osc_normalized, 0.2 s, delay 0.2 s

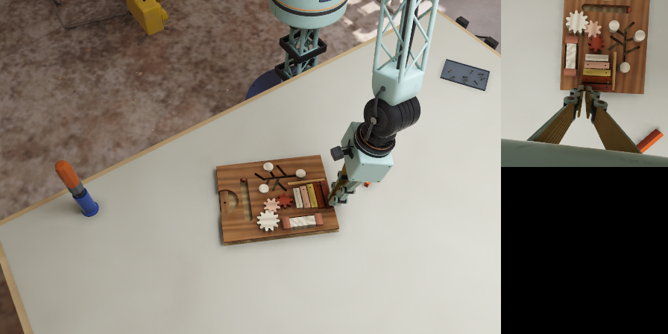R 720 -439 62, -7 -18 -98, -86 50 -3, 6. Base. Camera 1098 -937 1103, -47 29 -83, 54 84 -1

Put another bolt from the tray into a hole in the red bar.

[0.000, 0.000, -0.007, 0.000, 0.000, 0.000, 1.00, 0.000, 0.000, 0.000]
